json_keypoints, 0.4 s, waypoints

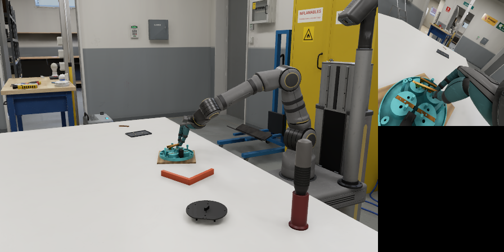R 498 -203 57, 31 -15 -94, -5 -99 15, 0, tips 13 32 104, 14 45 106, 5 38 54. Base. Camera 1012 1040 448, -39 -89 -23, -91 41 -1
{"arm": {"points": [461.6, -184.2, 169.4, 498.7, -192.7, 55.2, 497.7, -212.4, 58.1], "thumb": [13.2, 32.1, 104.4], "index": [13.9, 45.3, 105.6], "middle": [5.4, 37.7, 54.3]}, "base": [0.0, 0.0, 0.000]}

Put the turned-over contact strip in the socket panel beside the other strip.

{"arm": {"points": [465.2, -160.8, 163.9, 498.1, -190.7, 52.0, 499.1, -209.4, 59.1], "thumb": [14.4, 39.8, 101.5], "index": [14.6, 38.7, 102.7], "middle": [5.4, 37.8, 54.3]}, "base": [0.3, 0.1, 0.000]}
